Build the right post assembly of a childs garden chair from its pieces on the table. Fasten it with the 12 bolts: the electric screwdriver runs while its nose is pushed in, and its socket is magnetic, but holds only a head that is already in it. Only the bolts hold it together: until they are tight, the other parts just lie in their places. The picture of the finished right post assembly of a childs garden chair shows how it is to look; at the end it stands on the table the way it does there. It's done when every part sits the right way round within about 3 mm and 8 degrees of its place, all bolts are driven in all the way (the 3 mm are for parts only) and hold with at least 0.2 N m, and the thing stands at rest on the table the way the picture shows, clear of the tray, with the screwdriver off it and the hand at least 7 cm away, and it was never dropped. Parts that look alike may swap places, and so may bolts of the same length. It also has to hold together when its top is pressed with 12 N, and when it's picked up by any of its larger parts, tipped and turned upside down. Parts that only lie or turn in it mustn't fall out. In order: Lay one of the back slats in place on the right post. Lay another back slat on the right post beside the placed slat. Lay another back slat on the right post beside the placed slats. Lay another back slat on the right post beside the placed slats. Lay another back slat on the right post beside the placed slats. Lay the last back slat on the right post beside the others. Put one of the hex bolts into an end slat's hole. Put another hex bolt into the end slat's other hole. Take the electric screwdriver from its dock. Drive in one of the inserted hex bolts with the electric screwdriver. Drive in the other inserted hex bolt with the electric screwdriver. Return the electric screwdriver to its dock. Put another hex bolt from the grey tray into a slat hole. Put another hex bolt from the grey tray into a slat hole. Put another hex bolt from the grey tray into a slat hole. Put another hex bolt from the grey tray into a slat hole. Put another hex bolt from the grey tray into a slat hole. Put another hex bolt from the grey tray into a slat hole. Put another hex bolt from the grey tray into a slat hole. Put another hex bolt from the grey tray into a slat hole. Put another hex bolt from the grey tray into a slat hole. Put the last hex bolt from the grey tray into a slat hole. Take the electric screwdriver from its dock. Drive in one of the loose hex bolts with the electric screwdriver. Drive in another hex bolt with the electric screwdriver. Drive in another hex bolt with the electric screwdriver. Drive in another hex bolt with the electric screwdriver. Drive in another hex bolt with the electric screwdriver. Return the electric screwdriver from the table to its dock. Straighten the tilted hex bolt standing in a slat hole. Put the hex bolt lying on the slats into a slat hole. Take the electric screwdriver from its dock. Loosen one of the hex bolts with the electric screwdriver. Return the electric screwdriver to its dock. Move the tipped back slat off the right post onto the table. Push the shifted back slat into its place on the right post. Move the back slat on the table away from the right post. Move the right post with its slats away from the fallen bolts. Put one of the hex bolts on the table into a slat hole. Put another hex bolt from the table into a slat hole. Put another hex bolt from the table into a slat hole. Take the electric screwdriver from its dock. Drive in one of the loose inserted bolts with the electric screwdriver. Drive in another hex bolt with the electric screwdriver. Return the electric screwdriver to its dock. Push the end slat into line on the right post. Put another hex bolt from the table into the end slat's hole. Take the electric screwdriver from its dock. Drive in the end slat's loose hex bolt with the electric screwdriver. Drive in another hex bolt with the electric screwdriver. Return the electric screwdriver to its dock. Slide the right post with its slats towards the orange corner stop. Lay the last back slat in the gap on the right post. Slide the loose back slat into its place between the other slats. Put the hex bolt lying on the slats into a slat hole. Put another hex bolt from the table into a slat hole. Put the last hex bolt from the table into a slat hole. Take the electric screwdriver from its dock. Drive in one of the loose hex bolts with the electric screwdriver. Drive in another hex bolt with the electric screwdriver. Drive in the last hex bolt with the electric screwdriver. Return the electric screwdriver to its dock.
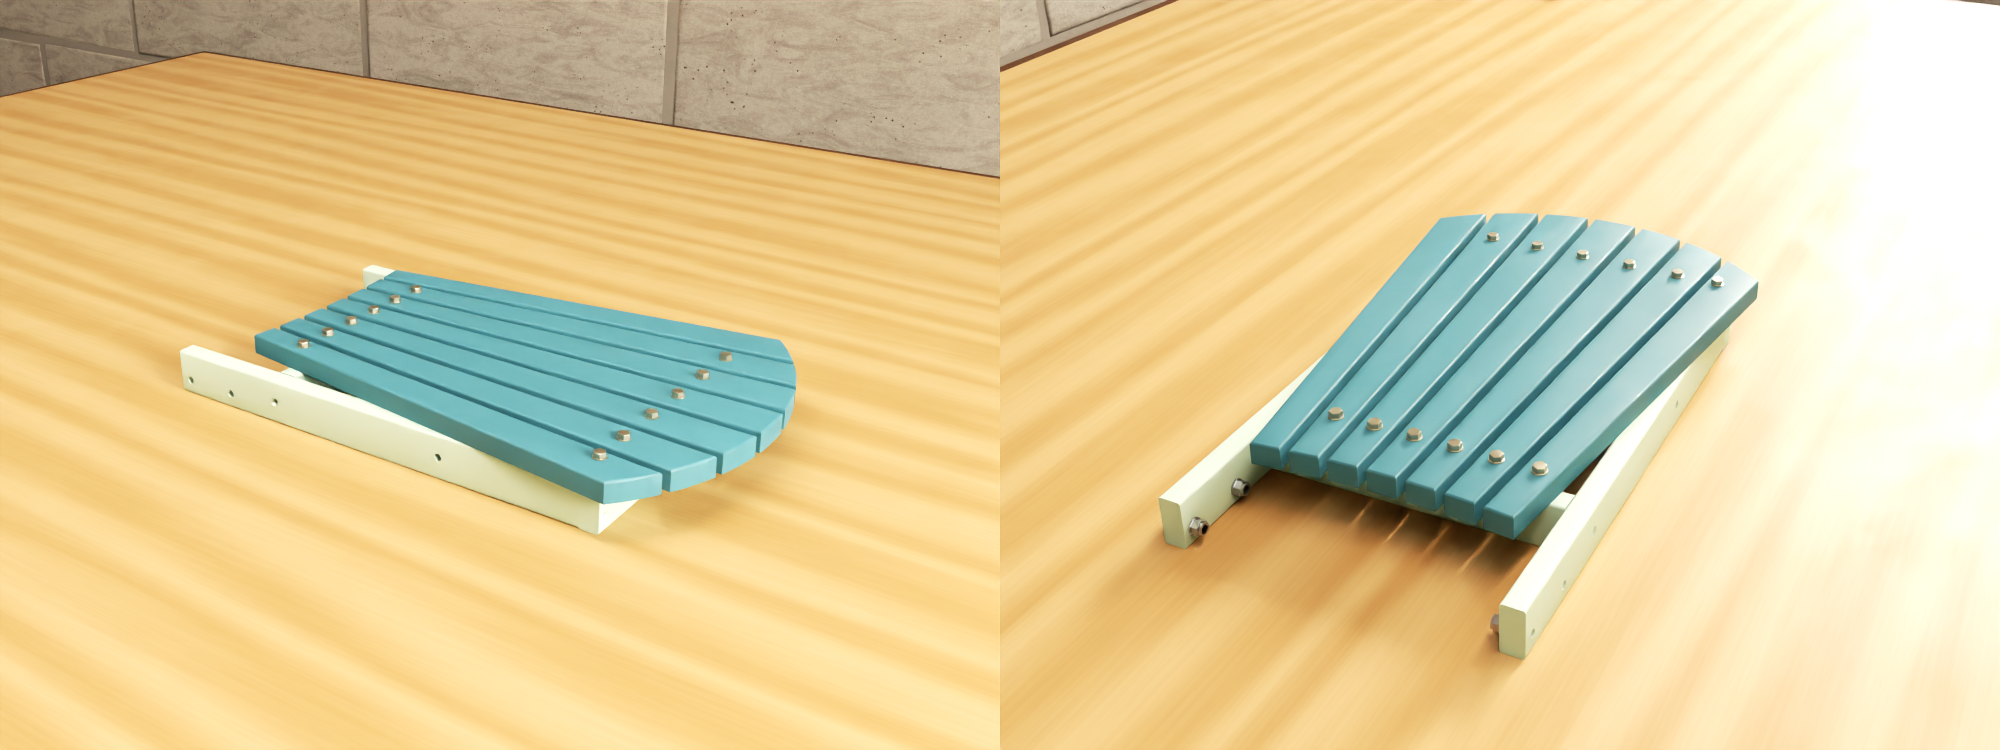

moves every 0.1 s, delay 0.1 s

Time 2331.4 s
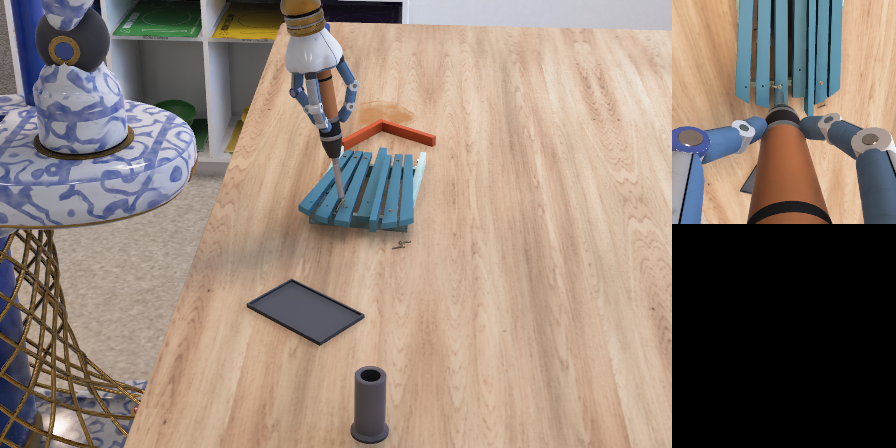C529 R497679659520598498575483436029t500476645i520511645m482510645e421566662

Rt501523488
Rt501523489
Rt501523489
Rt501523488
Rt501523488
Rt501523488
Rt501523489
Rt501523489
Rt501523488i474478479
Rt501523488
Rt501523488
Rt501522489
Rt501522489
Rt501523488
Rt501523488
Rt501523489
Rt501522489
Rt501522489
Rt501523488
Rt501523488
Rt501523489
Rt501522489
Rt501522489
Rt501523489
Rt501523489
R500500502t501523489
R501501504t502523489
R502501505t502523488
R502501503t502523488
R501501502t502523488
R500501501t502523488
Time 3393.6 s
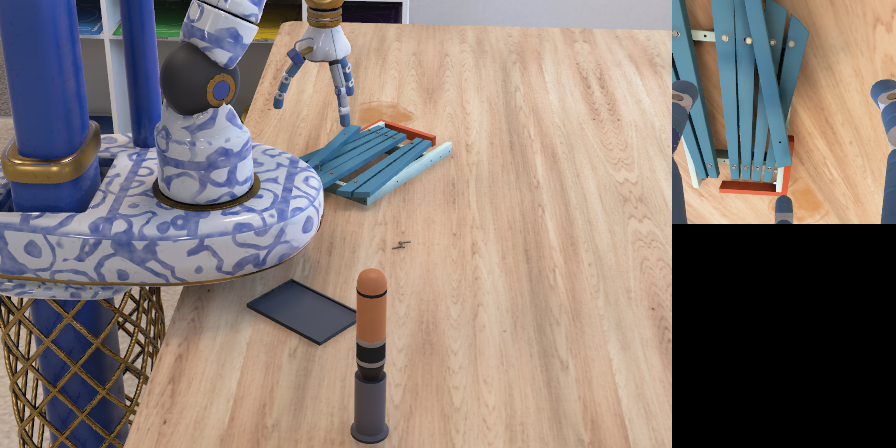C529 R495696716500600499467501594142t500418647i572541647m429541647e486578656

R500500504500536500500
R499500504500537500500
R499500504500537500500
R500500504500536500500
R500500504500537500500
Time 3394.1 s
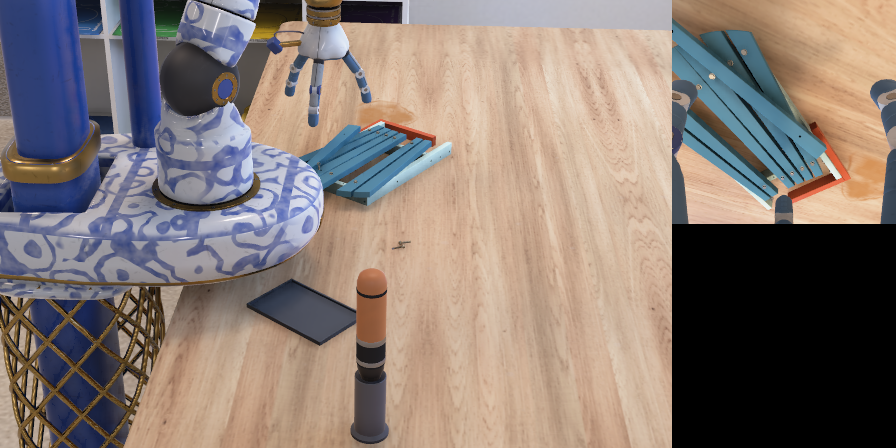C529 R495696718499600499527501596142t500418647i572541647m429541647e483578659

R500500504500537500500
R500500504500536500500
R500500504500536500500
R499500504499537500500
R499500503499537500500
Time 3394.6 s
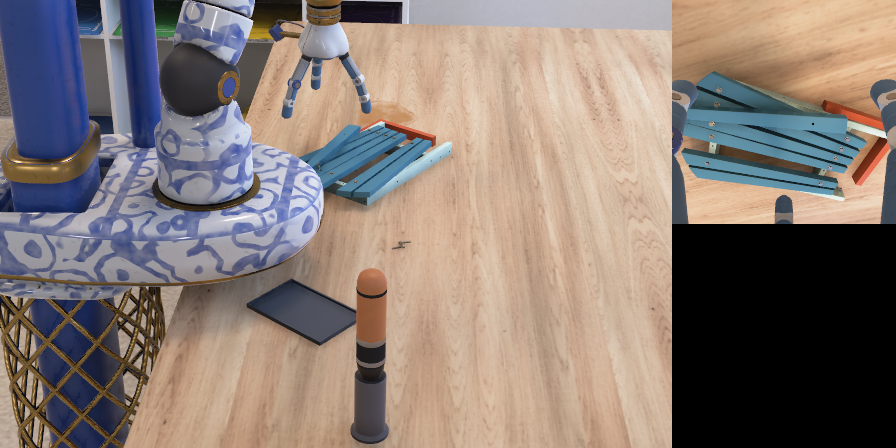C529 R495696720498600500584501554142t500418647i572541647m429541647e477578663

R499501503500537499500
R500501504500536499500
R499501504500537500500
R499501504500537500500
R499501504500537500500
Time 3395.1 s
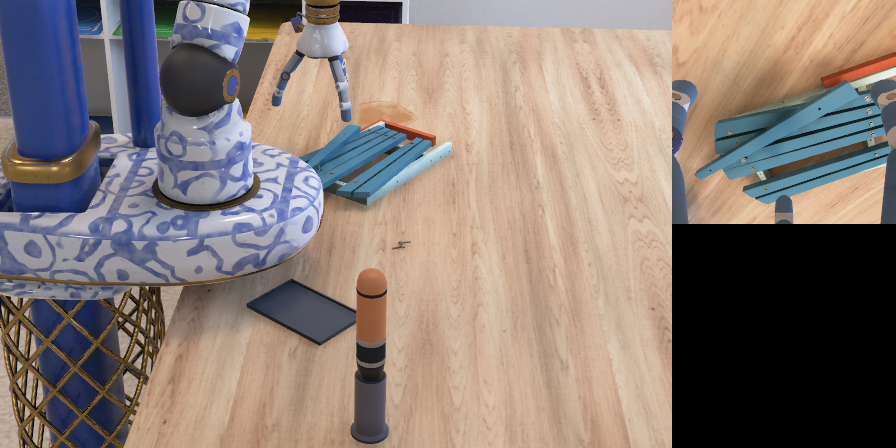C529 R494696722499600500600501496142t500418647i572541647m429541647e474579665

R500501504500536500500
R500501503500536499500
R500501503500537499500
R499502504501537500500
R499505507501531500500
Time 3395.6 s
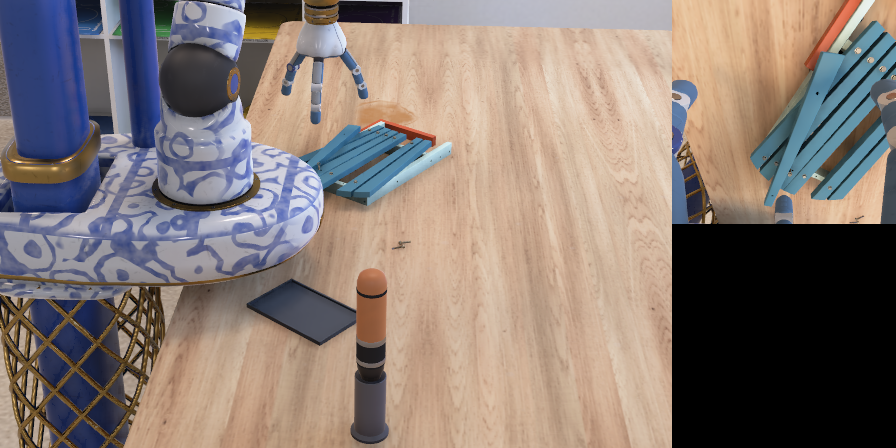C529 R494697724499600501571501430142t500418647i572541647m429541647e468580669

R499509510500524500500
R499514511500514500500
R499519510
R498519508500501500500
R499517506
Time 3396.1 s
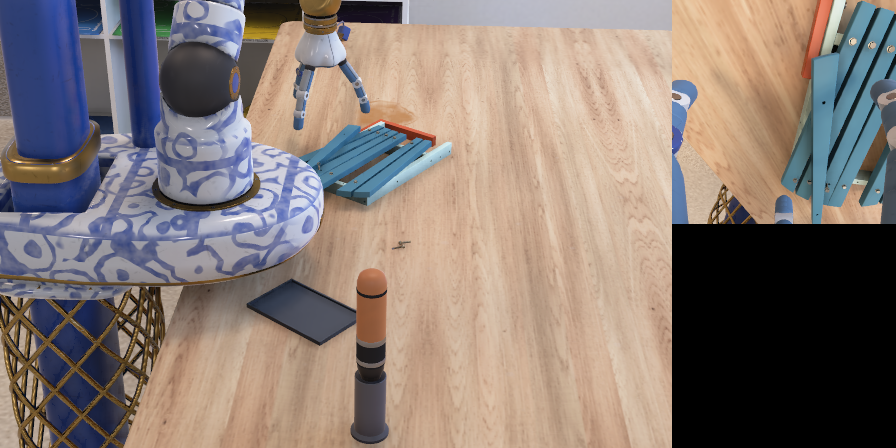C529 R493705729499600500553501415142t500418647i572541647m429541647e467586676

R500510503
hold
hold
hold
R500500500
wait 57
R499504500500499500500
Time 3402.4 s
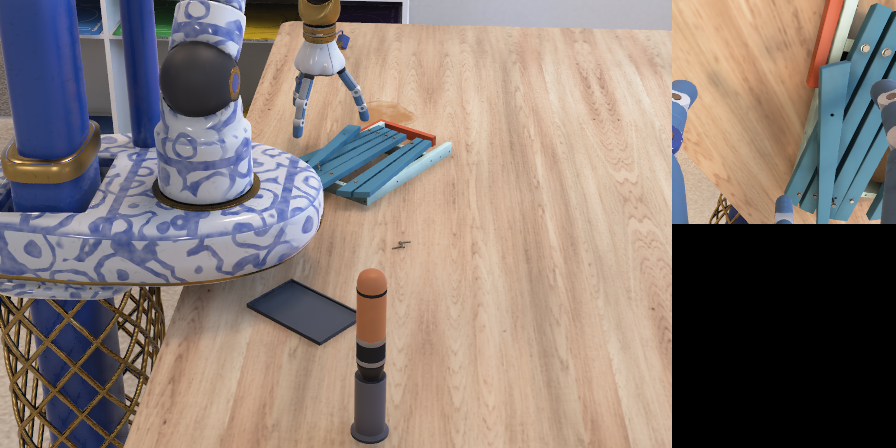C529 R493708729499600501553501415142t500418647i572541647m429541647e468587678

R499510500
R499512500500498500500
R499511500
R499507500
R499503500
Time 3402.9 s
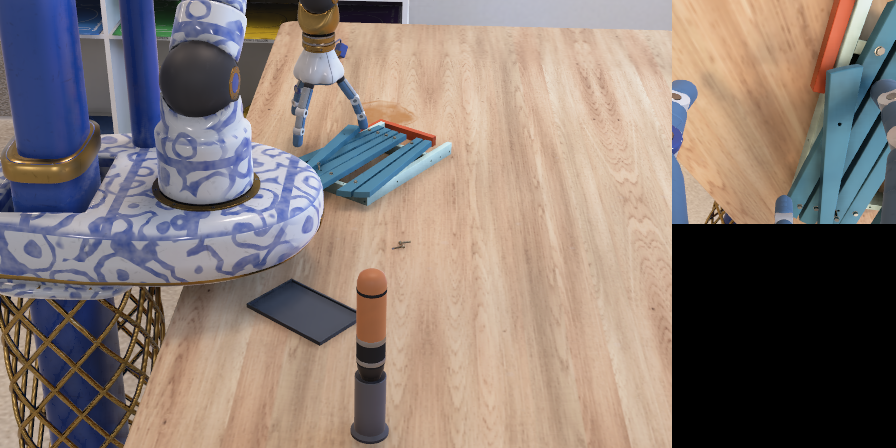C529 R492712729499600500555501416142t500418647i572541647m429541647e468590680

hold
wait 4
R500501500
R500502500
R500503500
R500503500
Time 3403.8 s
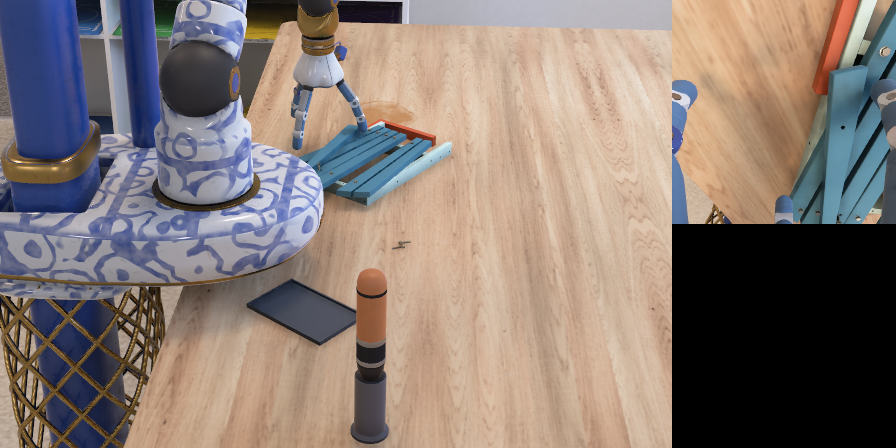C529 R492713729499600501555501416142t500418647i572541647m429541647e468590681

R500503500
R500502500
R500502500
R500502500
hold
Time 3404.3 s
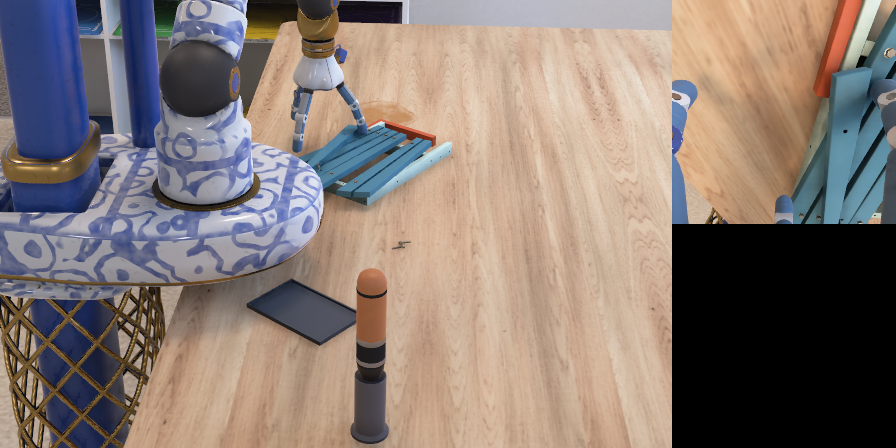C529 R492715730499600501555501416142t500418647i572541647m429541647e469591681

R500501500
hold
hold
Ri499500500
hold
hold
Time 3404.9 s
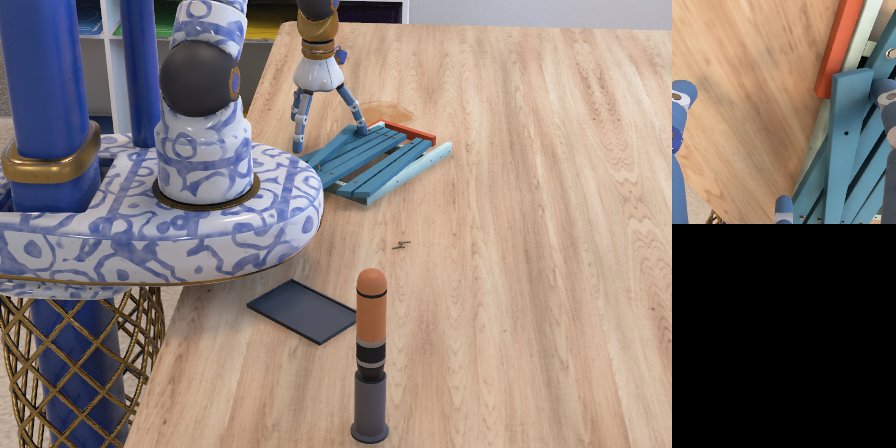C529 R492715730499600501555501416142t500418647i571541647m429541647e469591682

hold
hold
hold
hold
hold
hold
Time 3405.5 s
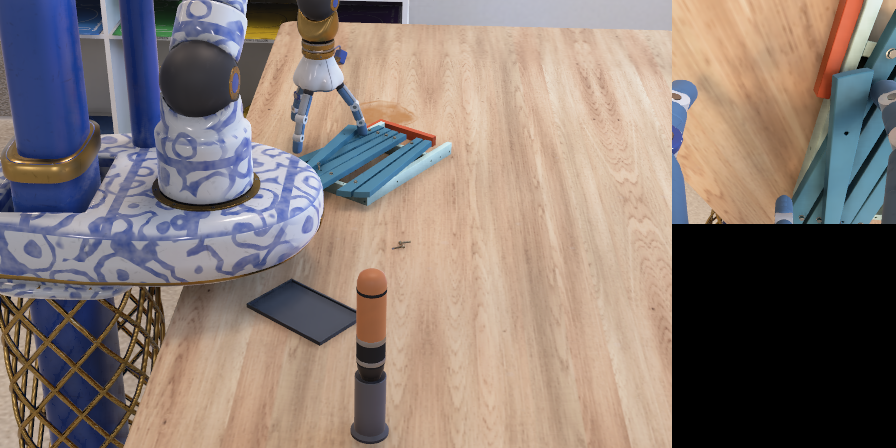C529 R492715730499600501555501416142t500418647i571541647m429541647e469591682

hold
hold
hold
hold
hold
hold
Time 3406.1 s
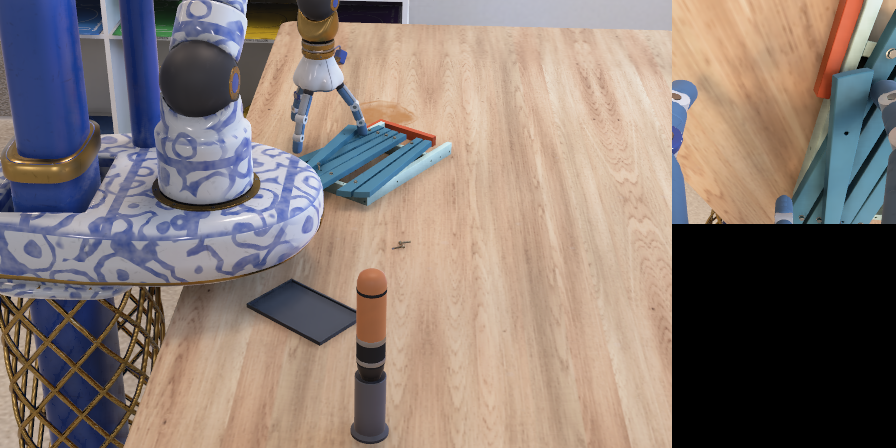C529 R492715730499600501555501416142t500418647i571541647m429541647e469591682

hold
hold
hold
hold
hold
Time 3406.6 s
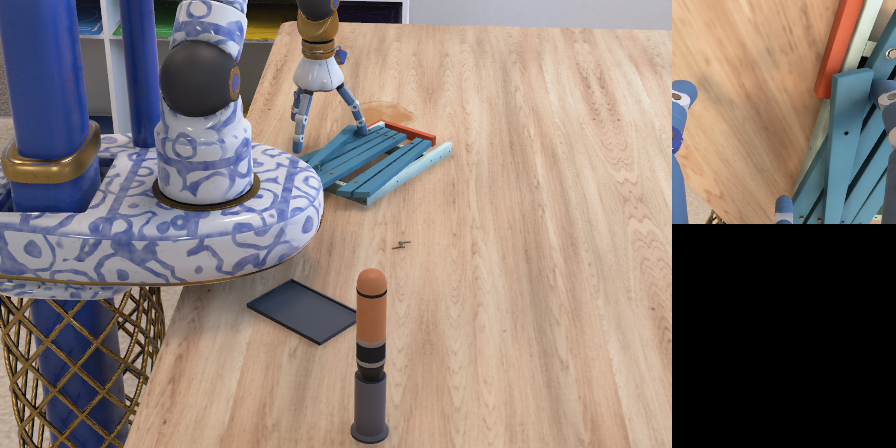C529 R492715730499600501555501416142t500418647i571541647m429541647e469591682

hold
hold
hold
hold
hold
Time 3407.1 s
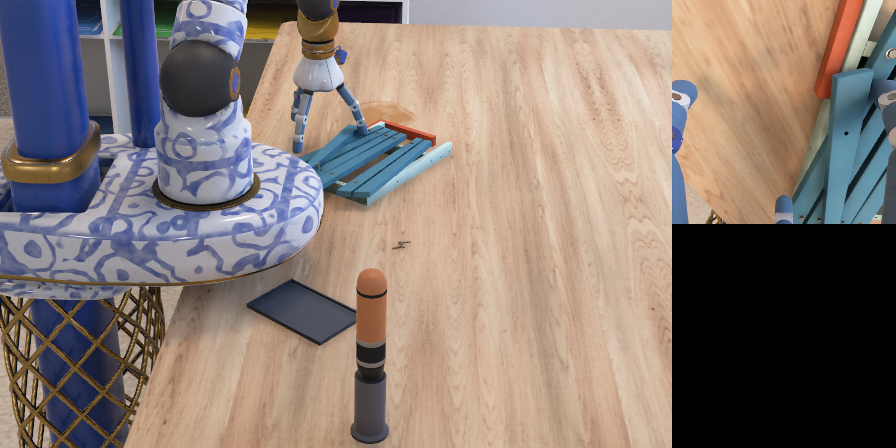C529 R492715730499600501555501416142t500418647i571541647m429541647e469591682

hold
hold
hold
hold
hold
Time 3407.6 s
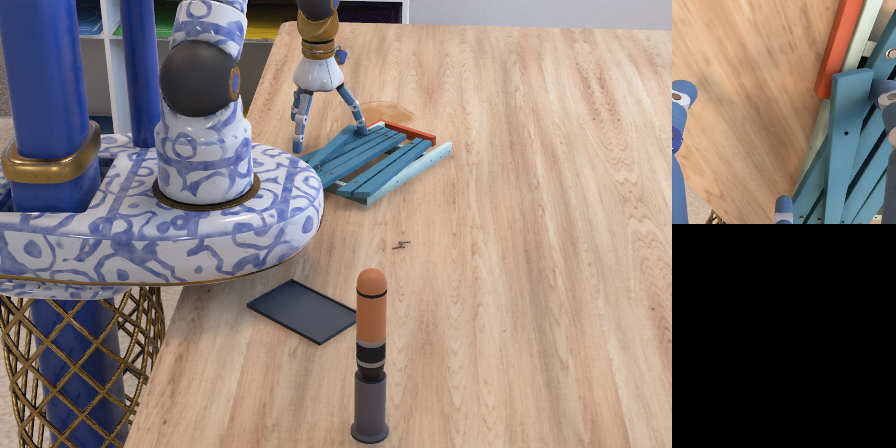C529 R492715730499600501555501416142t500418647i571541647m429541647e469591682

hold
hold
hold
hold
hold
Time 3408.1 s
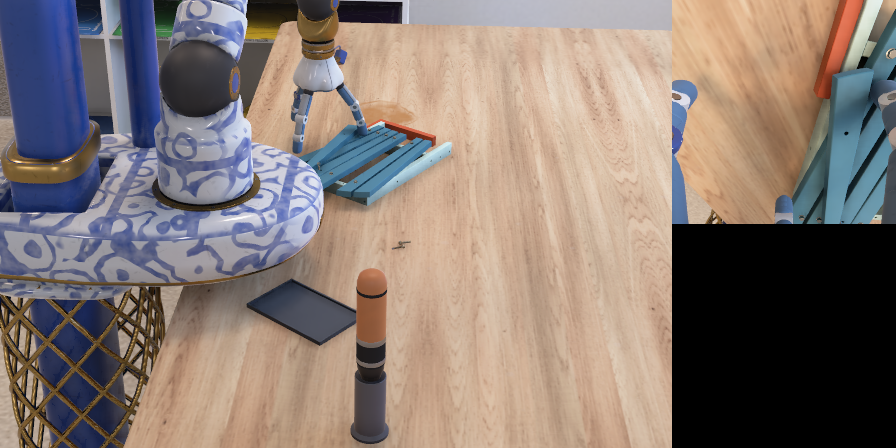C529 R492715730499600501555501416142t500418647i571541647m429541647e469591682

hold
hold
hold
hold
hold
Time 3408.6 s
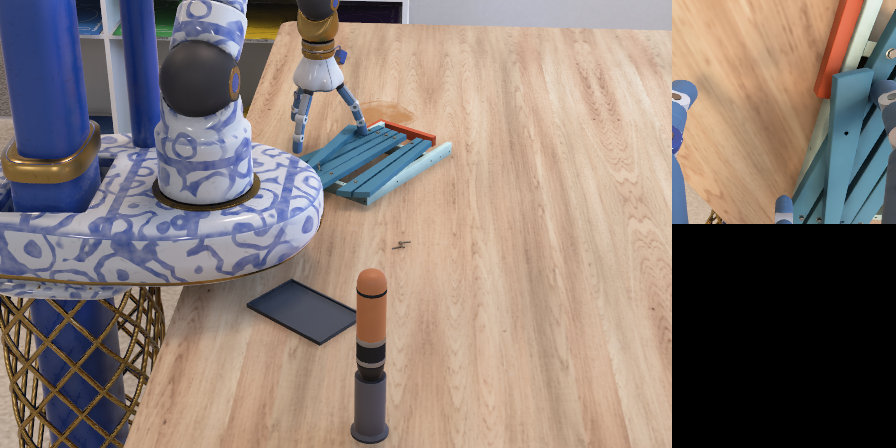C529 R492715730499600501555501416142t500418647i571541647m429541647e469591682

hold
hold
hold
hold
hold
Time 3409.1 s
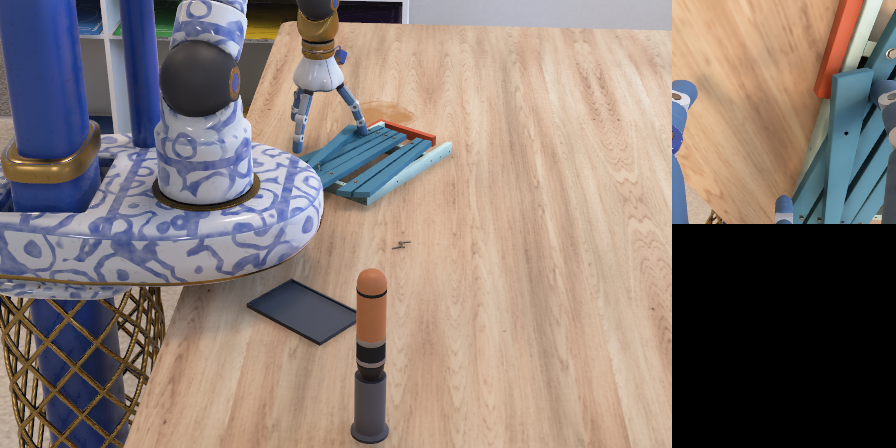C529 R492715730499600501555501416142t500418647i571541647m429541647e469591682

hold
hold
hold
hold
hold
R499500501
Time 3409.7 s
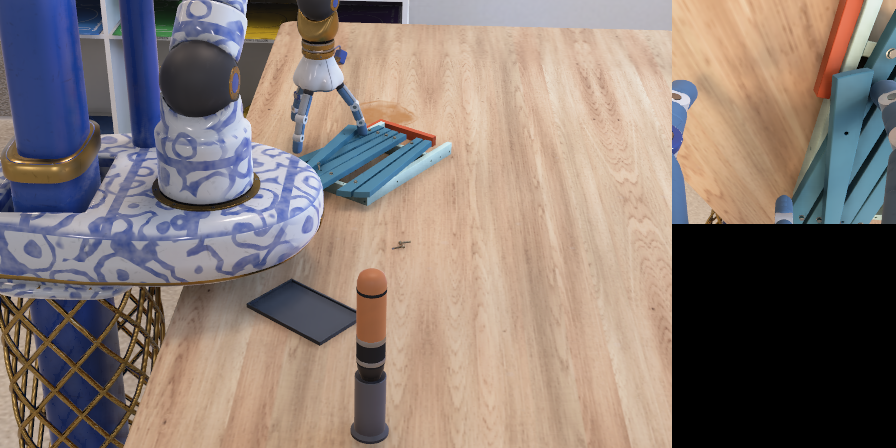C529 R492715730499600501555501416142t500418647i571541647m429541647e469591682

R498500501
R497500501
R498500500500499500500
R498500500
R498500500500498500500
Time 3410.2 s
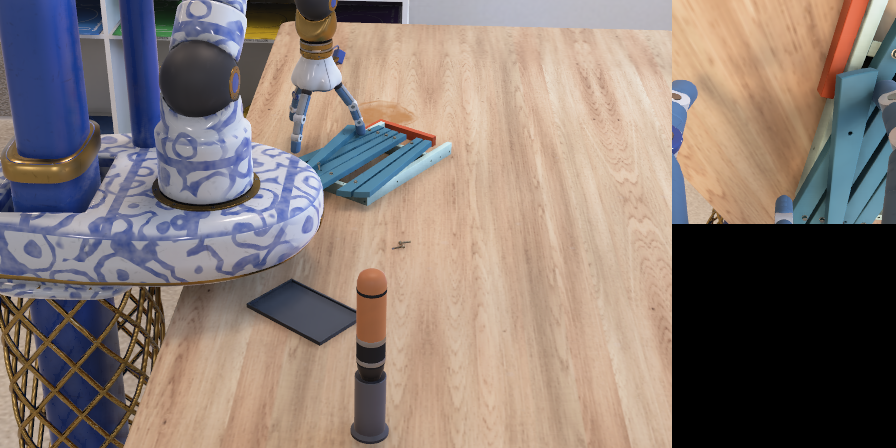C529 R491715730499600501555501417142t500418647i571541646m429541647e468591682

R498500500
R498500500500498500500
R498500500
R498499500500498500500
R498499500
